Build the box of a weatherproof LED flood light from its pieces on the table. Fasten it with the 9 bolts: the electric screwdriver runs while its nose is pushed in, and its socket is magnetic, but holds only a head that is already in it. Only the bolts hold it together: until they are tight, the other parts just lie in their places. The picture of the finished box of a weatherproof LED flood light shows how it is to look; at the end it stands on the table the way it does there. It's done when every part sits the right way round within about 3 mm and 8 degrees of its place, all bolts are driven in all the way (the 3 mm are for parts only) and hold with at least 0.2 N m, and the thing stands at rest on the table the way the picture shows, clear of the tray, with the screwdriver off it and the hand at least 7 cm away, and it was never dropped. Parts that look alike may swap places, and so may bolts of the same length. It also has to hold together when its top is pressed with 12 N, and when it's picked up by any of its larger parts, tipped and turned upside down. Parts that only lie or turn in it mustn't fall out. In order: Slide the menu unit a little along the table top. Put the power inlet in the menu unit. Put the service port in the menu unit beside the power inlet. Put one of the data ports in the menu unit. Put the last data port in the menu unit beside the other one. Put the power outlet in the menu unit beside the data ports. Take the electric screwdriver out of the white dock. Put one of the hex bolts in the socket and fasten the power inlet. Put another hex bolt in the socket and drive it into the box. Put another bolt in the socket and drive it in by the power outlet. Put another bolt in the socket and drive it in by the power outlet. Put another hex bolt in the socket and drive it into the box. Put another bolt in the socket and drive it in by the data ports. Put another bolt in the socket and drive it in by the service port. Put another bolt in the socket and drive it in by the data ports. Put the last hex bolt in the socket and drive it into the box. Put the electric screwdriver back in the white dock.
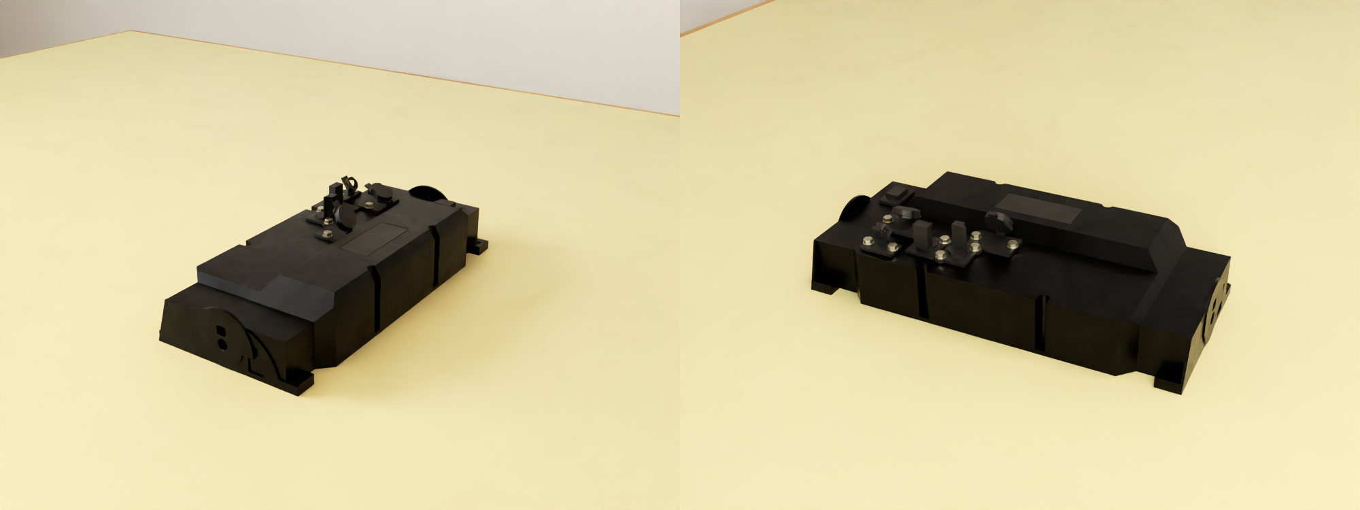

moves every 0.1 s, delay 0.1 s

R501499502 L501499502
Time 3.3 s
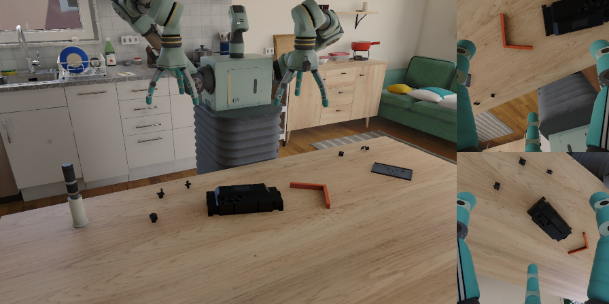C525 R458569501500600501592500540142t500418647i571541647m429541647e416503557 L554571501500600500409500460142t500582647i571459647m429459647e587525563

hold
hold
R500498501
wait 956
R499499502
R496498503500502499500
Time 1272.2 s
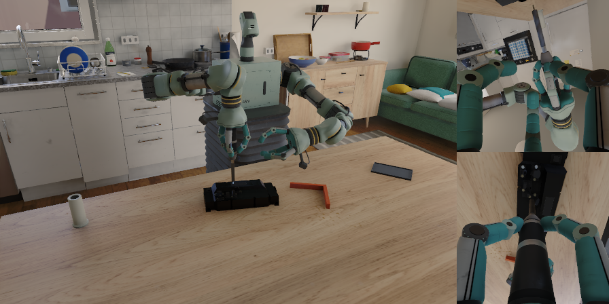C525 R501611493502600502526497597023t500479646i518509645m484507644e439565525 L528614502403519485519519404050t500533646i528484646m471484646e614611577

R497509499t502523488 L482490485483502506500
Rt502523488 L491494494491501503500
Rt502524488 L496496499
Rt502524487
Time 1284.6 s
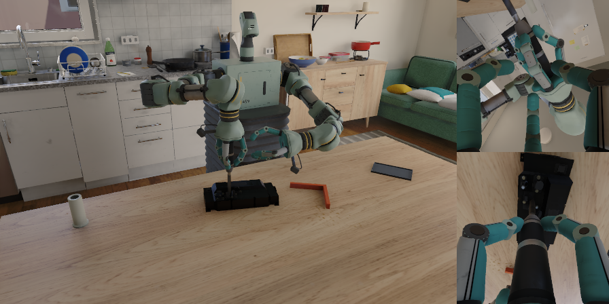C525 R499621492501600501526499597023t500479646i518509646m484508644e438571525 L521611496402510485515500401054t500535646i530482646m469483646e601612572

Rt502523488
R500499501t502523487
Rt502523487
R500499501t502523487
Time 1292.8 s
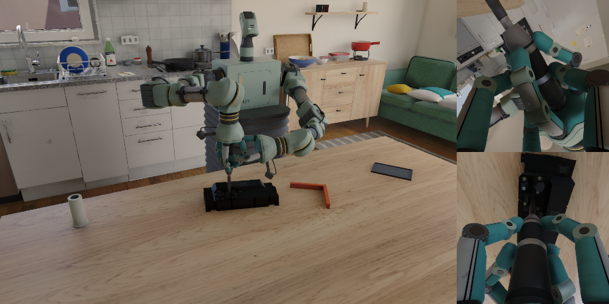C525 R499623491501600501526499597023t500478646i518508645m484507644e438572525 L500614493402510485515500401019t500530646i506491642m492491642e585612568

R501501503t502523488
Rt502523488i474482482
R501501503t502523488 L500501502
Rt502523488
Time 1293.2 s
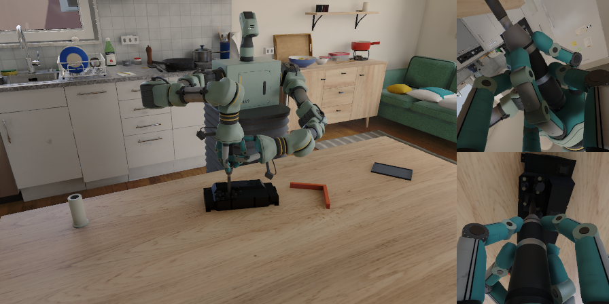C525 R499623491501600501526499597023t500478646i518508645m485507644e438572525 L500614493402510485515500401020t500530646i506490642m492491642e584612568

Rt502523488i474482481
Rt502523488
Rt502523488m518488488
Rt502523488
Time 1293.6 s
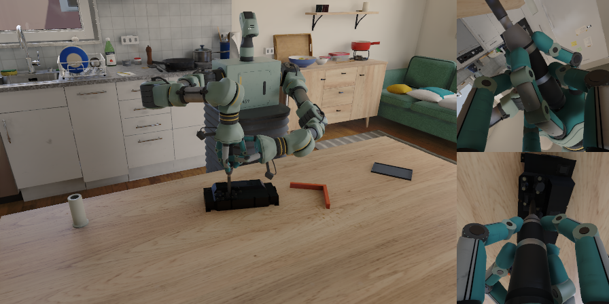C525 R499623491501600501526499597023t500478646i518508645m484507644e437572525 L500615493402510485515500401019t500530646i506491642m492491642e585612568

Rt502523488
Rt502523488
Rt502523488 L499501501
Rt502523488
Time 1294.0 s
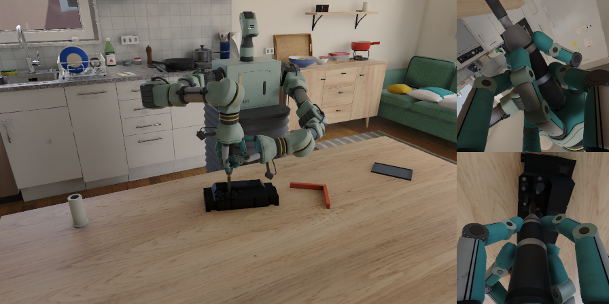C525 R499623491501600501526499597023t500478646i518508645m484507644e437572525 L500615493402510485515500401020t500530646i506491642m492491642e585612568

Rt502523488
R501501503t502523488
Rt502523488
Rt502523488 L500501502
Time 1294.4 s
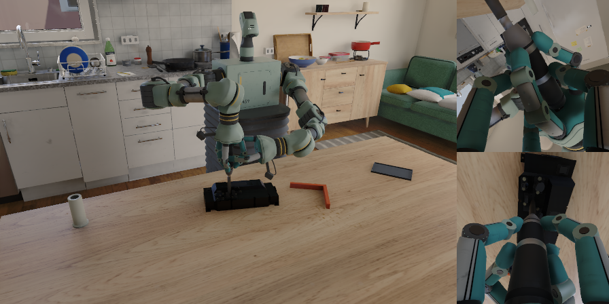C525 R499623491501600501526499597023t500478646i518508645m484507644e437572525 L500615493402510485515500401020t500530646i506490642m492491642e584612568

R501501502t502523488i473482481
Rt502523488
Rt502524487i475485483 Li504521495m501520493
Rt502523487
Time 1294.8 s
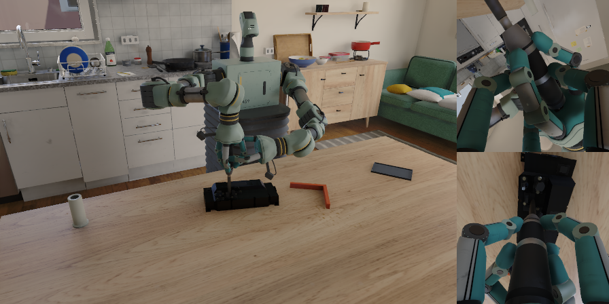C525 R499624491501600501526499597023t500478646i519508645m485508644e437572525 L500615493402510485515500401020t500529645i507490643m491490643e585612568

Rt502523487i474484482
Rt502523488i473483481
Rt502523488
Rt502523488m517487488
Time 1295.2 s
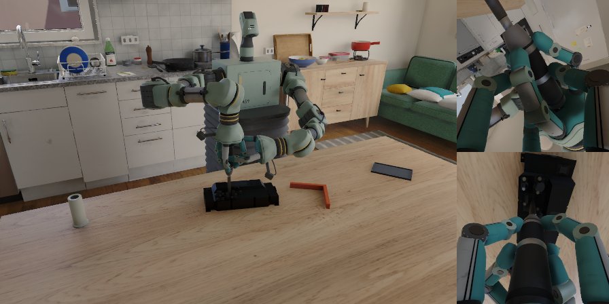C525 R499624491501600501526499597023t500478646i519508645m485508644e437572525 L500615493402510485515500401020t500529645i507490643m491491643e584612568

Rt502523488i473483482
Rt502523488
Rt502523488
Rt502523488
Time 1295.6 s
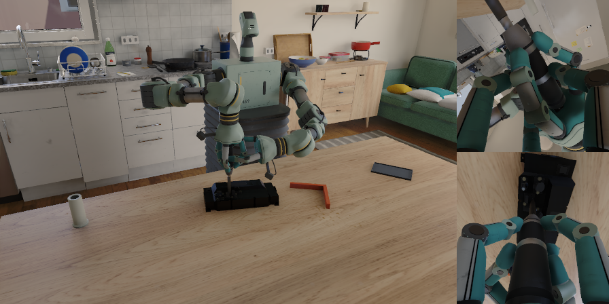C525 R499624491501600501526499597023t500478646i519508645m485508644e437572525 L500615493402510485515500401020t500529645i507490643m491491643e584612568

Rt502523488
Rt502523488
Rt502523488i473484481
Rt502523488
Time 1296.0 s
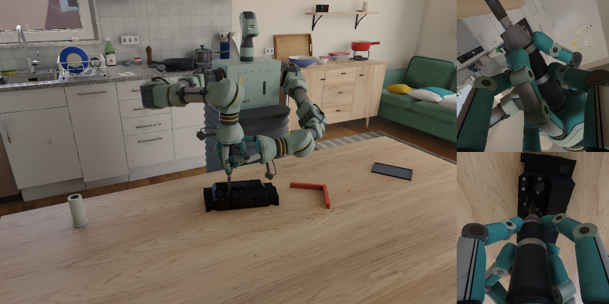C525 R499624491501600501526499597023t500478646i519508645m485508644e437572525 L500615493402510485515500401020t500529645i507490643m491491643e584612568

Rt502523488m517486488
Rt502523488
Rt502523488
Rt502523488
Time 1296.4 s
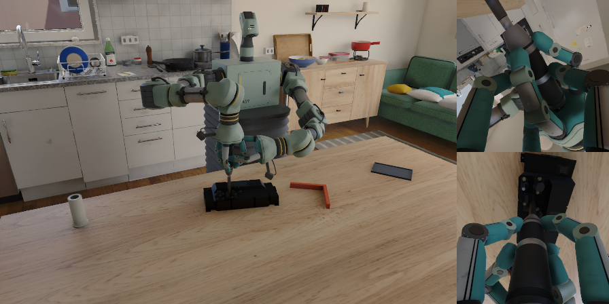C525 R499624491501600501526499597023t500478646i519508645m485507644e437572525 L500615493402510485515500401020t500529645i507490642m491491642e584612568

Rt502523488
Rt501512495i485491493m509493495
Rt500501500i499500500m501500500
Rt500499500i501501500m499501500
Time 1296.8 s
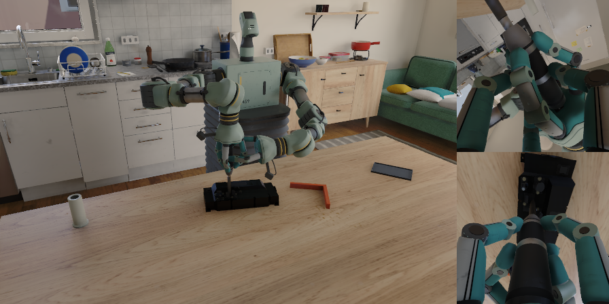C525 R499624491501600501526499597023t500478646i519508646m485507644e437572525 L500615493402510485515500401020t500529645i507490642m491491642e584612568

Rt500498500i502501500m498501500
Rt500497500i502502500m497501500
Rt500497500i503502500m496502500
Rt500497499
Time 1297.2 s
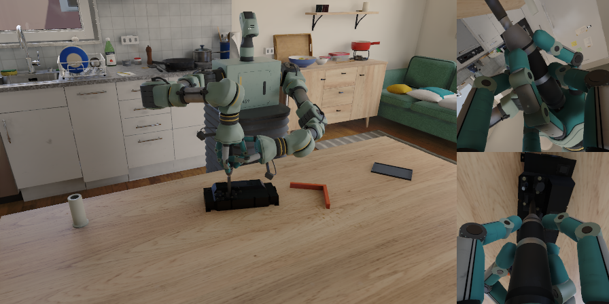C525 R499624491501600501526499597029t500475646i521509646m483509644e438572525 L500615493402510485515500401020t500529645i507490643m491491643e584612568

Rt500499500i503502500m496503501
Rt500499500i502503500m496503501
Rt500499501m496503502
Rm497503501
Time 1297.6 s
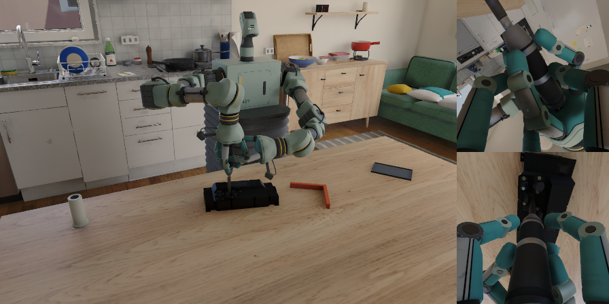C525 R499624491501600501526499597037t500473646i524512646m478511645e437572525 L500615493402510485515500401020t500529645i507490643m491491643e584612568

R499501501m498502501
R499500500i500501500
hold
Rt500509500i493497501m506496501
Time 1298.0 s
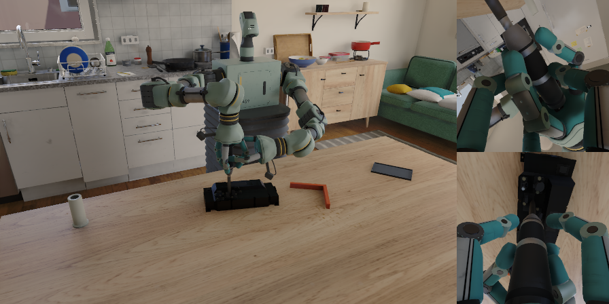C525 R499624491501600501526499597041t500472647i525514646m476514646e437572525 L500615493402510485515500401020t500529645i507490643m491491643e584612568

Rt500503500i498499500m502499500
Rt500510496i488493495m513493495
Rt500518491i478487487m522487487
Rt500524488i472484482m528484482
